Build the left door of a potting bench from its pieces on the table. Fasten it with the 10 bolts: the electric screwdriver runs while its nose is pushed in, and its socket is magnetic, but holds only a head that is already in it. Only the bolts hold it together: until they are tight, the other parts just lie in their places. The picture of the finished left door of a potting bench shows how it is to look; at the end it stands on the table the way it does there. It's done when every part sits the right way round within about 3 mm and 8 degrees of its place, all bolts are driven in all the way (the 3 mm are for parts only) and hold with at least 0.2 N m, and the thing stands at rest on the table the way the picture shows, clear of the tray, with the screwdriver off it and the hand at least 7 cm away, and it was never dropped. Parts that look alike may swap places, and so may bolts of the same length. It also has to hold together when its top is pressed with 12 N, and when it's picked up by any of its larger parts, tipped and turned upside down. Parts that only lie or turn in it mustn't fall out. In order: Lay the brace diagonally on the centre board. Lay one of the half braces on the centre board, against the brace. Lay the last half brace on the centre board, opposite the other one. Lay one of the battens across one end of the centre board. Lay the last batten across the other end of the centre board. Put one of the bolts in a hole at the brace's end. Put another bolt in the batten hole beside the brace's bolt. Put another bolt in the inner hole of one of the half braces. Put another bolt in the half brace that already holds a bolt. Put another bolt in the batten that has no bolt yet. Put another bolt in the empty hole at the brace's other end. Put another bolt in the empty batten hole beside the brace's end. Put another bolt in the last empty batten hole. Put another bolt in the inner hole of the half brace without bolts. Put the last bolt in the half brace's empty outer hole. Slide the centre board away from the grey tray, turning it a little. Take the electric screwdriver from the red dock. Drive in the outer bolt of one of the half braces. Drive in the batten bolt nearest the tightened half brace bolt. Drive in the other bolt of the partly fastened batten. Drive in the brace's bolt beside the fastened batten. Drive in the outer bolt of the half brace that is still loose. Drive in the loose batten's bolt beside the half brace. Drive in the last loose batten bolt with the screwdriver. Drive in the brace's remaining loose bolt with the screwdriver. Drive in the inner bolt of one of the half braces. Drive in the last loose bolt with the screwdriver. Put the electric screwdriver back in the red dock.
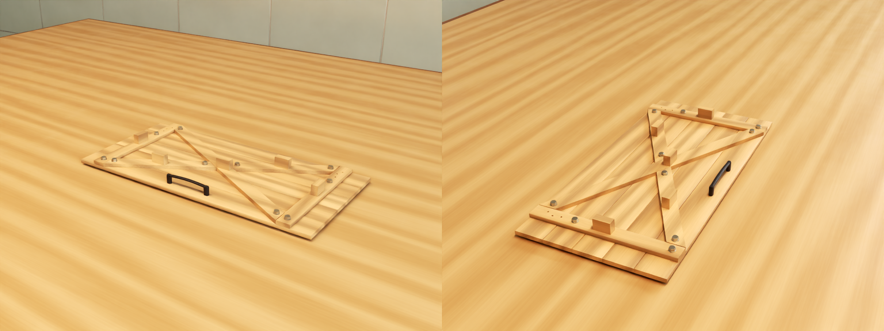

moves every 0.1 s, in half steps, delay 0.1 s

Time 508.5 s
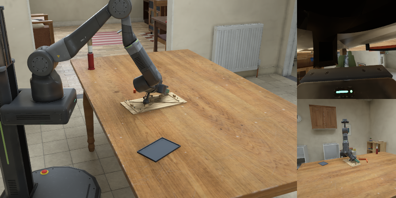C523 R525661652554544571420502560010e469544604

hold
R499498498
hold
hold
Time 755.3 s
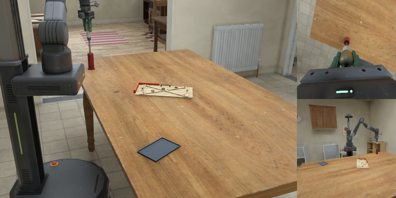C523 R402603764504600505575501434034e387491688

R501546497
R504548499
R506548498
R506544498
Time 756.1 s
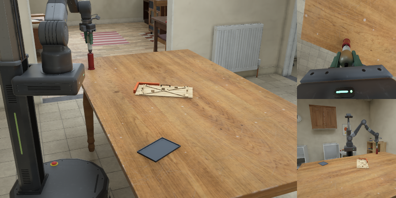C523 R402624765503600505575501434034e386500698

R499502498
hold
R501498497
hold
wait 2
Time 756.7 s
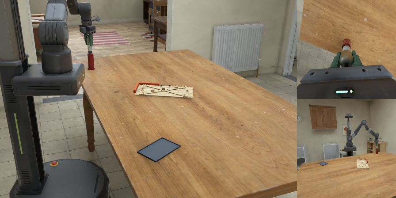C523 R402626765503600505575501434034e386501699

R499500498
R499504498
R499506498
R501504497
R501502496
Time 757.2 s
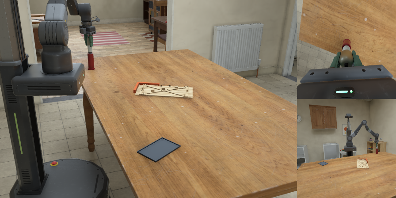C523 R402628765504600505575501434034e386502699

R501502496
R501504496
hold
R501504496
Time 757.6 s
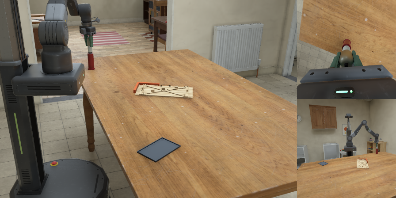C523 R402628765504600506575501434034e386502700

R501496496500500500500
hold
hold
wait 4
R499500496497500499522
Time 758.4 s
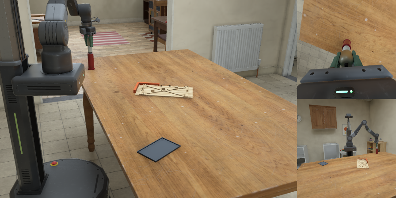C523 R402628765504600506575501434034e386502699

hold
hold
hold
hold
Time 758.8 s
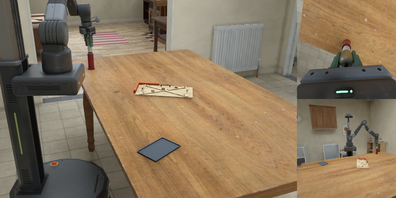C523 R402628765504600506575500434037e386502699

hold
R501496497
R501490497
R503480497
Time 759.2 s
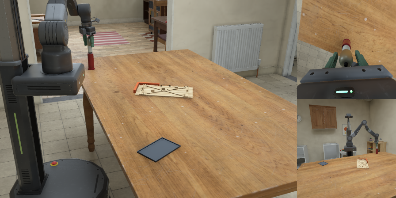C523 R402628764504600505575500434056e386502699

R501464497
R499450498
R497438497
R499434496
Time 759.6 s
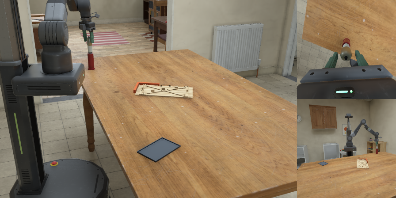C523 R402619764504600505575500434056e386498696

R502440499
R504452501
R502466499
R501476497
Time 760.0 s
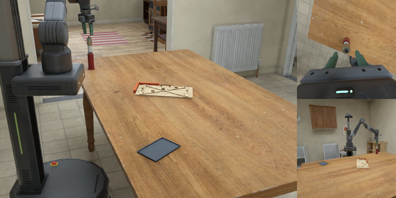C523 R402608764504600505575500434056e386493690

hold
hold
hold
hold
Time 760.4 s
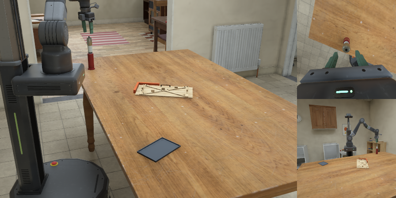C523 R402606764504600505575500434056e386492688

hold
hold
hold
hold
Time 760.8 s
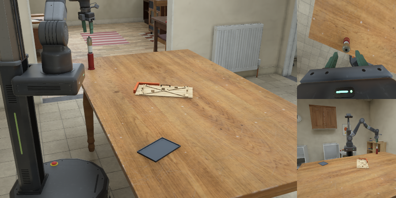C523 R402606764504600505575500434056e386492688

hold
hold
hold
hold
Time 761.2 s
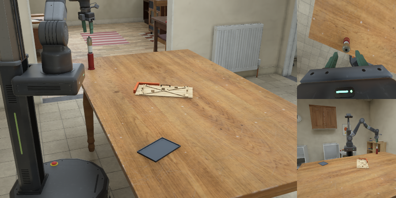C523 R402606764504600505575500434056e386492688

done
